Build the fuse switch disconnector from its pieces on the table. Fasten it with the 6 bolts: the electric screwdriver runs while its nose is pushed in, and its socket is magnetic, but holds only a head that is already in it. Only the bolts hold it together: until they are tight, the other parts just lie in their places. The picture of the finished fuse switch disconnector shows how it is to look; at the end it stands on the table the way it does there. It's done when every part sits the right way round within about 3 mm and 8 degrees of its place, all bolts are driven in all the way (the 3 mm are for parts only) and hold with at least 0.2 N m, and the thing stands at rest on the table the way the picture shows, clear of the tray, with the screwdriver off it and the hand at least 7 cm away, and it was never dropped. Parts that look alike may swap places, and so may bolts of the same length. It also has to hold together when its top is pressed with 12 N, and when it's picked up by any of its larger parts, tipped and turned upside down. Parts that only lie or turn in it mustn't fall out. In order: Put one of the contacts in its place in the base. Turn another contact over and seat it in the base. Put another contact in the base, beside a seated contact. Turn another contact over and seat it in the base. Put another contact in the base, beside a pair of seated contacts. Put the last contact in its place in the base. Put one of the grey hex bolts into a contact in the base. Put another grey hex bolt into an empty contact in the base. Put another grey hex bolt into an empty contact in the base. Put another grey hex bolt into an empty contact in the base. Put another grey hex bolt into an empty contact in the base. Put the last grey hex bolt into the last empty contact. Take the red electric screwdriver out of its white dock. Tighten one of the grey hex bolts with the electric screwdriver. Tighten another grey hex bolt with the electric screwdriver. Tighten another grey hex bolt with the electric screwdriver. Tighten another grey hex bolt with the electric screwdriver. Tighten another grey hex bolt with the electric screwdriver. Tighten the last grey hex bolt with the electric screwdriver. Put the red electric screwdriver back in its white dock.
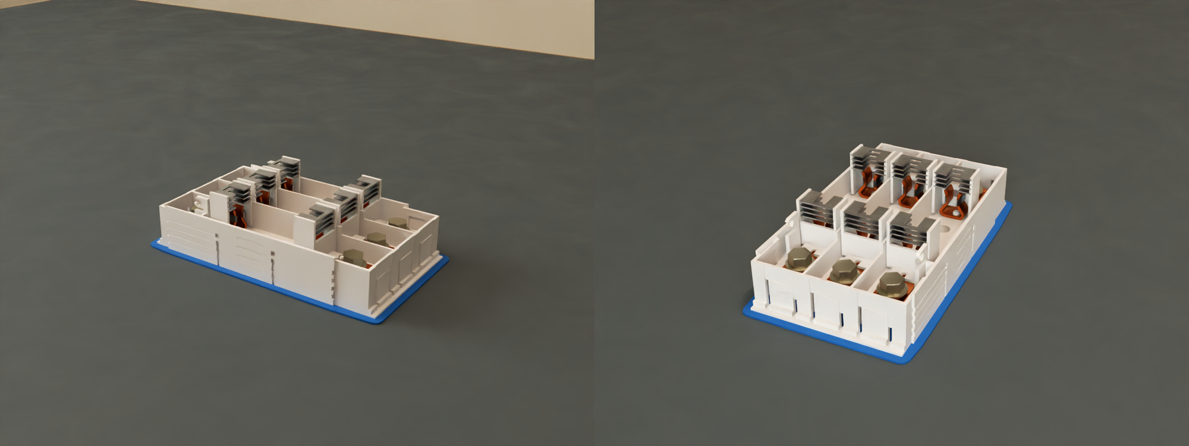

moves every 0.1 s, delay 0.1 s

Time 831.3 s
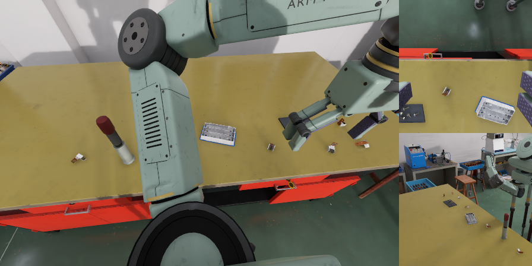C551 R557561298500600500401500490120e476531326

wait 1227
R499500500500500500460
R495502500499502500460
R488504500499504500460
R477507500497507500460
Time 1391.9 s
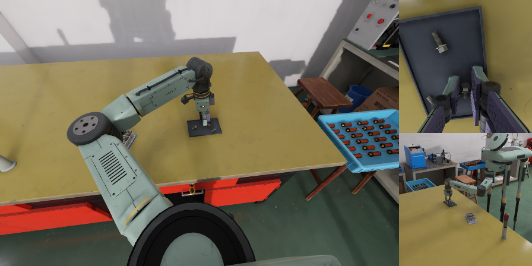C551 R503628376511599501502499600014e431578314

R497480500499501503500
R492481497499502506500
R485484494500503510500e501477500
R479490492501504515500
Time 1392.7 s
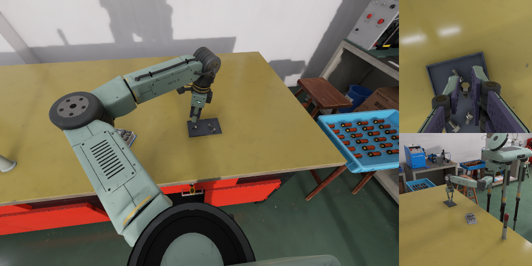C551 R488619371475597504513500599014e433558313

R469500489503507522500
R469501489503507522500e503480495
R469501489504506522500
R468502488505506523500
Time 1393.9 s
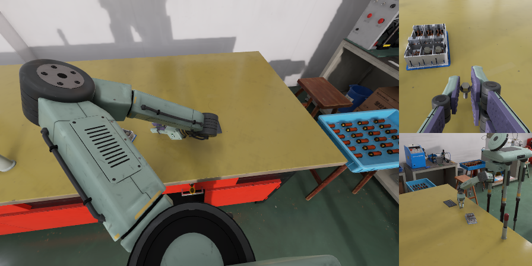C551 R450622358416540536539500592014e435544309

R493511497502501505500
R497510499
R499506500
hold
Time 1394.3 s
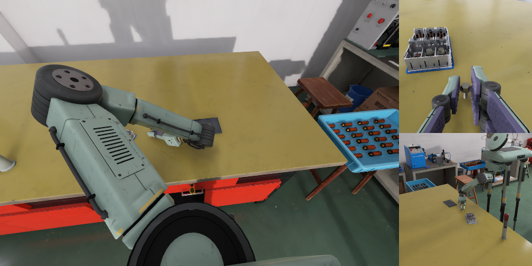C551 R448626357414536537540500592014e435547311

hold
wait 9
R500501500
R501502500
R501503500500500501500
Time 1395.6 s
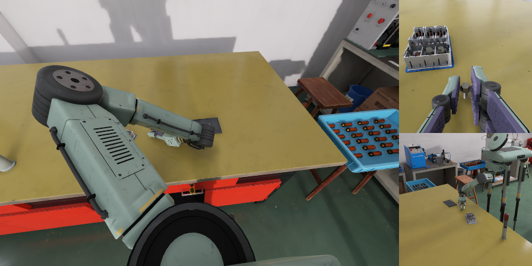C551 R449626357414536537540500592014e435547312

R501503500
R500503500
R500503500
R500503500
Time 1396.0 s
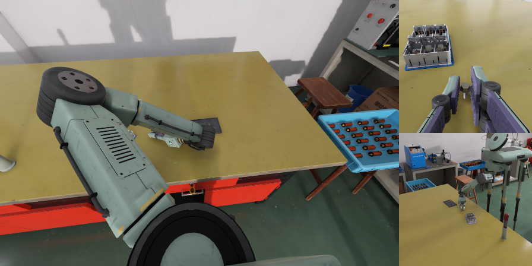C551 R449628357414535537540500592014e435548312

R500500500
hold
hold
hold
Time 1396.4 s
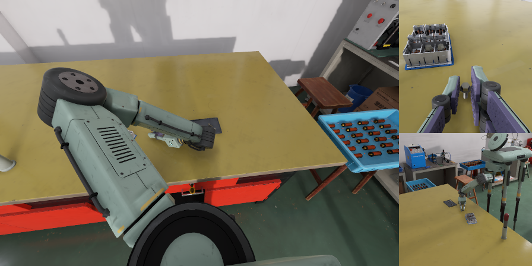C551 R449628357414535537540500592014e435548312

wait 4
R500500500500500500515
R500500500500500500508
hold
hold
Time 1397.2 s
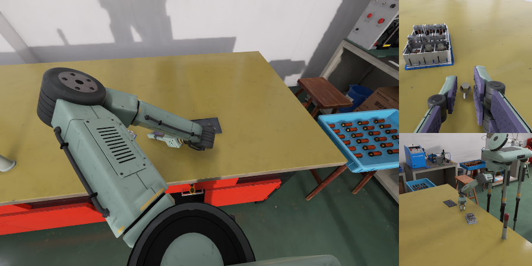C551 R449628357414535537540500592022e435548312

R500500501499500499500
R500500501498499497500
R500500500498497494500
R499499500496495490500
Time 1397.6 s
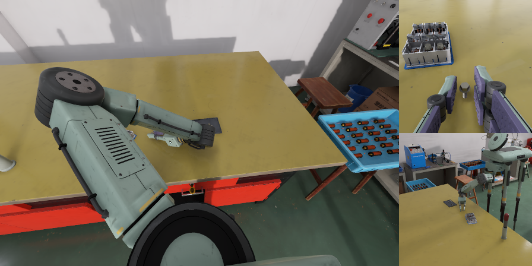C551 R449628357415539535539501592022e434548311

R499499501495494487500
R499498501494493485500
R500499501494492483500
R500499501495492482500
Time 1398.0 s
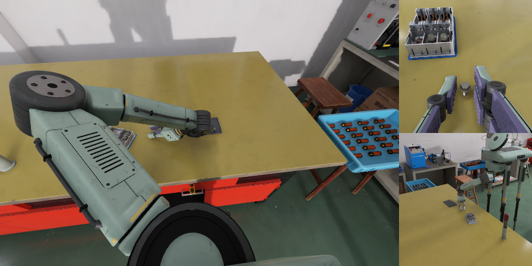C551 R448627357422558523529501596022e428546304

R500499501496492482500
R499499501496492483500
R499499501497492482500e486503482
R500500501497492482500
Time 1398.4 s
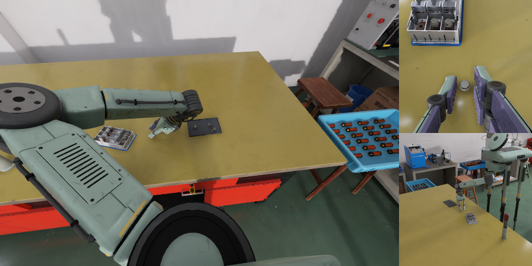C551 R448627358437577511519501598022e422548297

R500499500498492482500
R499500500498492482500
R499500500499492482500
R499500501500492482500
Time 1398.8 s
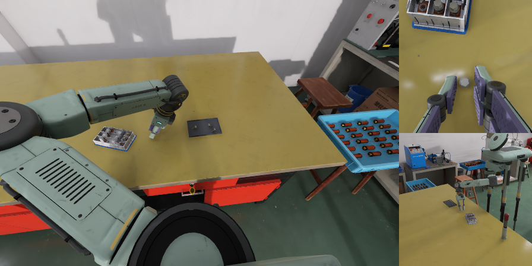C551 R448627358458591503507501600022e417552289

R500500501500492482500
R499500501500492483500e490513483
R499500501501492483500
R499500500502492483500
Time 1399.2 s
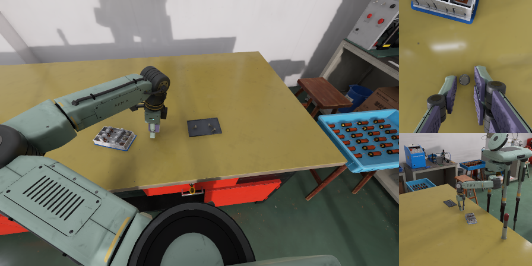C551 R448626358482598499496500600022e412557282

R499500500502493484500
R499500500501495488500
R499500500501497493500
hold
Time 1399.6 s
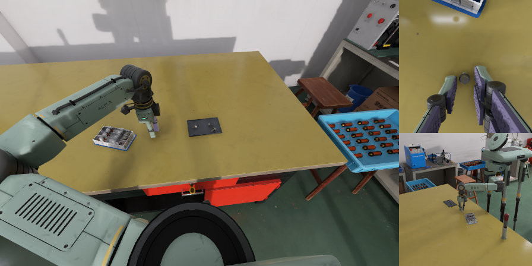C551 R448626358499600500488499599022e409563277

R500500500500499499500
hold
hold
hold
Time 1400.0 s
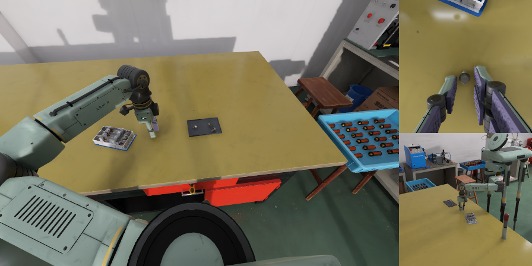C551 R448626358500600500487500599022e409564277

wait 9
R501500500
hold
hold
R501500500500500500485
hold
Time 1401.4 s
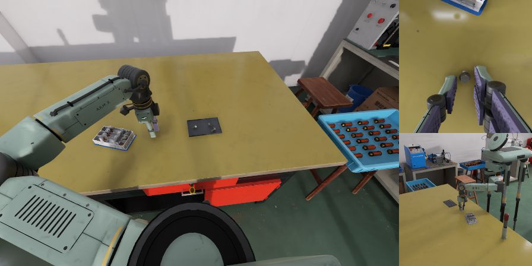C551 R448626358500600500487500599022e409564277

hold
hold
R499501500
hold
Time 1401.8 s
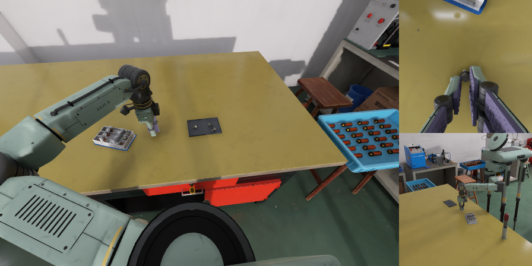C551 R448626358500600500487500599010e409564277

R499501500500500500497
R500501500500500500497
R500501500500500500497
R500501500500500500497
R500501500500500500497
R500501500500500500497
R500501500500500500497
R500501500500500501497
R500501500500500501497
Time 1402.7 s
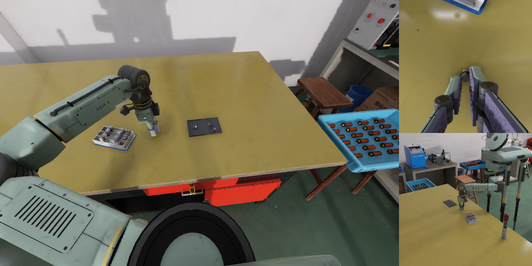C551 R448626358500600501487499599009e409564277

R500501500500500500497
R499501500500500500497
R499501500500500500497
hold
R500501500500500500497
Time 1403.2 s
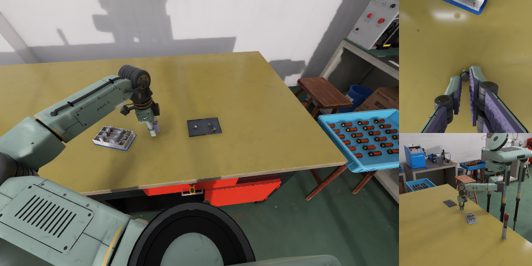C551 R448626358500600501487499599009e409564277

R500501500500500500497
R500501500500500500497
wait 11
R500500500
R500497500
R500492500e501493500
R500485500
R499480500
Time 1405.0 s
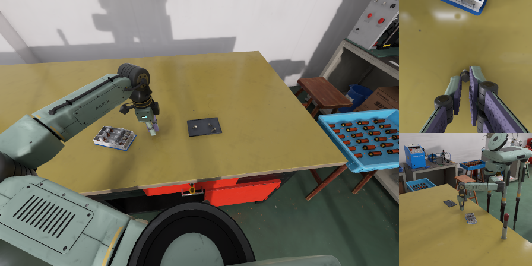C551 R448623358500600501487499599009e409562276

R498476499500502500500
R493477496499504500500
R485480492500508499500e498491487
R476486488500512499500
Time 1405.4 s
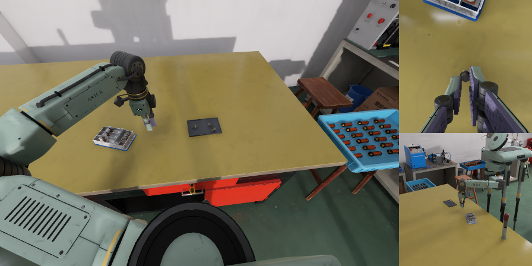C551 R445614357500600501493499600009e409558274

R468491484501517499500
R462497482500520500500
R459500481500521500500e494507470
R462504482500519500500
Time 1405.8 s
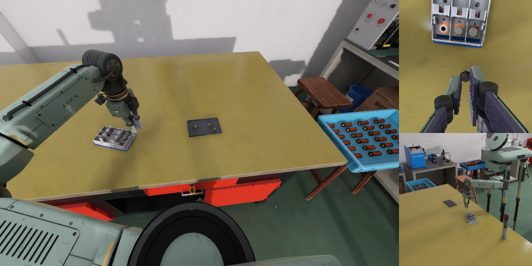C551 R431612350501600501520498598009e406560263

R468508484500516500500
R476512488500513500500
R485515492500508500500
R493515497500504500500e499506495
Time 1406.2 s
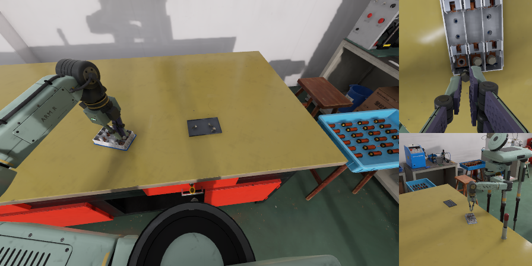C551 R421615345502600501537498593009e405564256

R497512499
R499507499
R500504499
hold
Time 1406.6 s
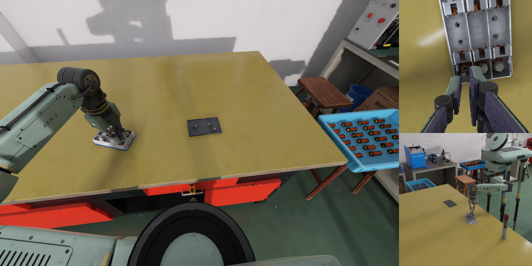C551 R419619344502600501539498592009e404566255

hold
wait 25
R500502501
R500503501500500501500
R501504501
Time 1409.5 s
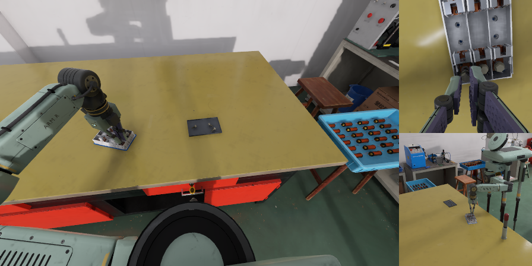C551 R419620345501600501538498592009e404566255

R500504500
R500503500
R500502500
R500501500
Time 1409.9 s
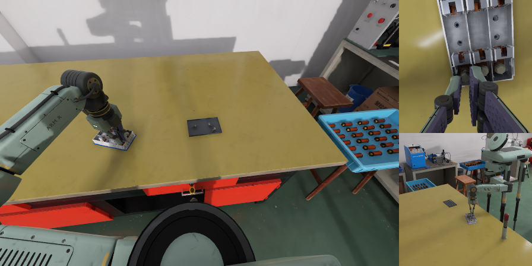C551 R419621345501600501538498592009e404567255

R500501500
R500502500
R500502500
R500502500
R500502500
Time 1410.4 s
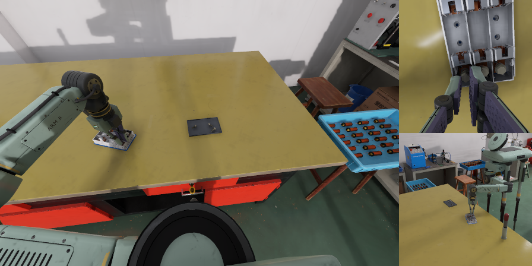C551 R419622345501600501539499592009e404567255

R500503500
hold
hold
hold
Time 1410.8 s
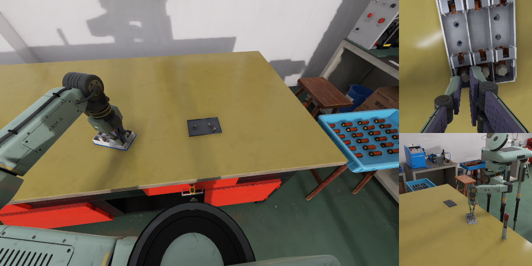C551 R419623345501600501539498592009e404568255

hold
hold
R500500500501500500514
R500500500501500500507
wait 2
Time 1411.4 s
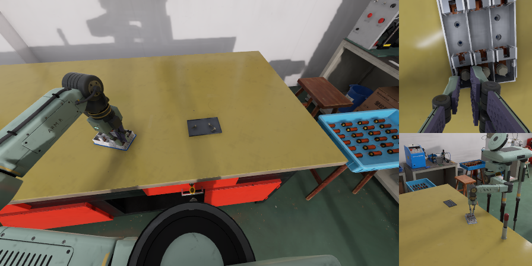C551 R419623344501600502538498592016e404568254

hold
hold
hold
hold
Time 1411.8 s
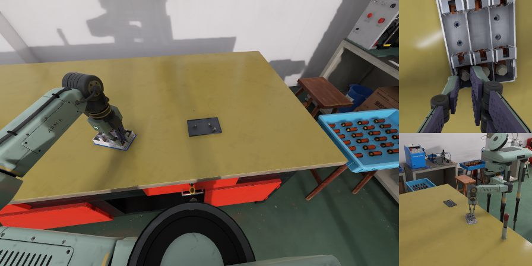C551 R419623345501600502538498592016e404568254

hold
R500500500
hold
hold
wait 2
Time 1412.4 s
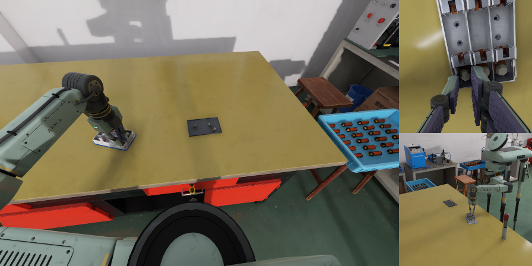C551 R419623345501600502538498592016e404568254

hold
hold
hold
hold
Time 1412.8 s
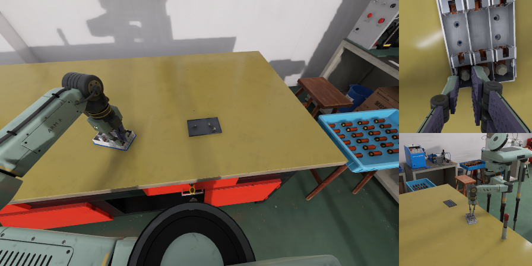C551 R419623345501600502538498592016e404568254

hold
hold
hold
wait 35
R500497500
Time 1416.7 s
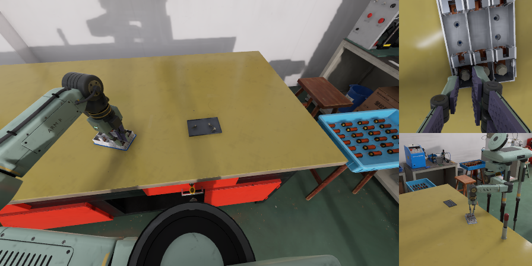C551 R419623345501600502538498592016e404568254

R500494500
R500487500
R502482501e501488503
R508481503
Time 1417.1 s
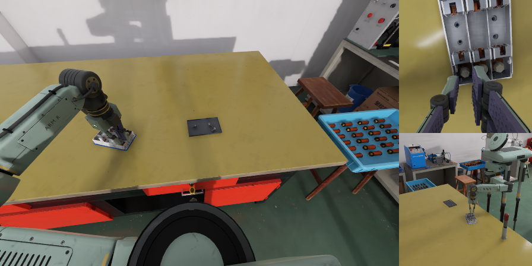C551 R420618345501600502539498592017e404566255

R517484506499500500500
R528489510499500499500
R537493514499501499504e504494523
R545498515499501498500
